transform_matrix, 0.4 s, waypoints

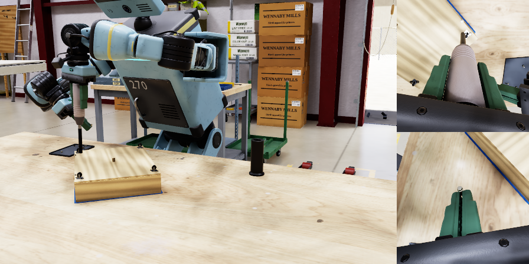R 407 -11 875, -35 61 -72, 87 50 0, 2. L 509 97 979, 0 -7 -100, -1 -100 7, 34. Base. Camera 1254 1146 1168, -77 -60 -22, -61 79 -1
right matrix: -0.359 0.865 -0.350 0.407 0.618 0.502 0.605 -0.011 0.699 0.001 -0.715 0.875; gripper: 0.002
left matrix: 1.000 -0.013 0.000 0.509 -0.013 -0.998 -0.067 0.097 0.000 0.067 -0.998 0.979; gripper: 0.034
base: 0.000 0.000 0.000

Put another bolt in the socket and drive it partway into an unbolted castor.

right matrix: -0.359 0.865 -0.350 0.407 0.619 0.501 0.605 -0.011 0.699 0.001 -0.715 0.876; gripper: 0.000
left matrix: 1.000 -0.014 0.019 0.505 -0.013 -0.997 -0.072 0.096 0.020 0.072 -0.997 0.981; gripper: 0.001
